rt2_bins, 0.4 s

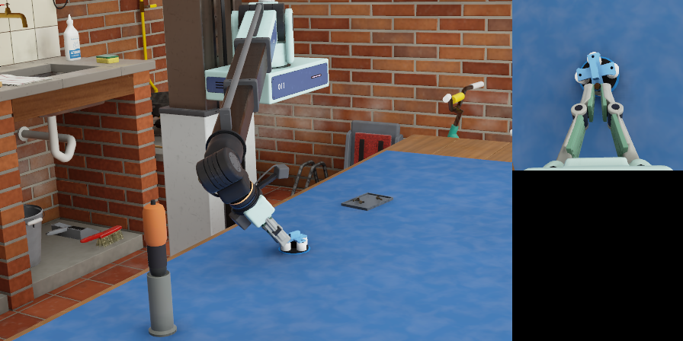R 557 -732 797, 18 63 -76, 89 -43 -15, 8. Base. Camera 1478 -2152 1379, -55 80 -25, 83 56 -4

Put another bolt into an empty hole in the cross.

0 127 128 128 128 128 128 193 128 128 128
